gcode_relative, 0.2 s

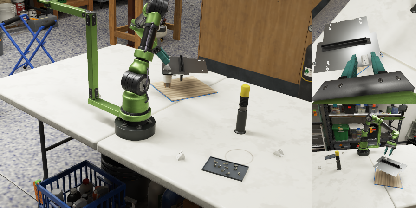R 383 154 938, 43 -50 -75, -76 -65 0, 40. Camera -1131 -1054 1618, 69 58 -43, 65 -76 3

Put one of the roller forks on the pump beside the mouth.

G91 G1 X1.7 Y-1.5 Z1.6 A9.3 B7.9 C0.7 S39.8
